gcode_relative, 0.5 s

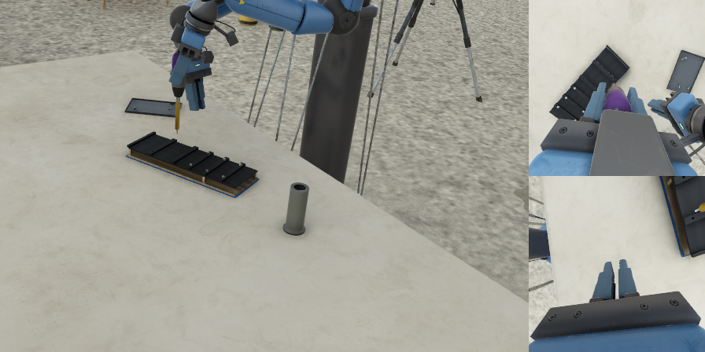R 354 -38 70, -4 28 -96, 98 19 1, 12. L 472 50 202, 29 -18 -94, -56 -83 -1, 37. Base. Camera 1222 1280 735, -57 -67 -48, -79 61 9

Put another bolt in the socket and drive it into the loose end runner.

T1 G91 G1 X-23.1 Y-48.3 Z-8.6 A-26.0 B-5.6 C29.3 S9.9
T2 G91 G1 X12.0 Y-5.3 Z-5.1 A0.0 B-0.2 C0.7 S27.5
